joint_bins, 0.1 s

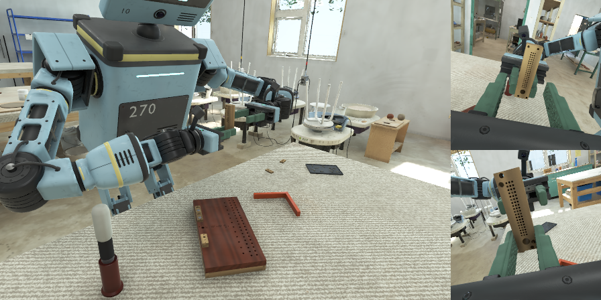R joints 73 36 -73 120 -62 15 -57, 371 76 1056, 0 100 0, 100 0 0, 24. L joints 62 70 -54 124 -19 40 -90, 373 133 1088, 0 -100 0, -100 0 0, 50. Torso joints 455. Base. Camera 909 -491 1303, -64 67 -37, 71 70 4

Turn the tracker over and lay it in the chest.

128 128 128 128 128 128 128 0 129 125 126 129 125 125 130 116 128 128 128 128
